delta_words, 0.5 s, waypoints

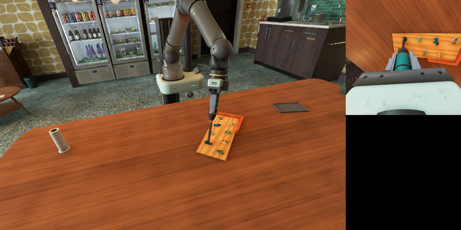R 139 355 605, -13 96 -24, 40 27 88, 33. Base. Camera 522, -4 53 85, 100 8 0

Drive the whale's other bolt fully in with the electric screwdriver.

R left 20 up 8 near 40 tipaway 5 cw 52 tipright 14 close 10
